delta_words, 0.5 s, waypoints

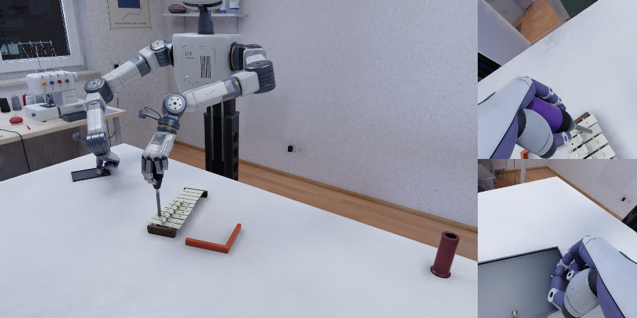R -578 616 1336, -31 95 7, 23 0 97, 0, tips 18 39 106, 19 52 108, 7 44 69, -10 41 61, -22 40 55. L -246 445 933, 1 100 1, 36 -1 93, 27, tips 14 -23 124, 24 -65 125, 6 -65 125, -10 -44 56, -22 -42 51. Base. Camera 617, 0 38 93, 100 -1 0

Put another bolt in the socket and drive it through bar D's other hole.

R up 2 open 1t501503499i500498499m500500500r501499500l500499501 L up 1 close 15t503465487i498516494m501513495r500500500l500500501 B500500500
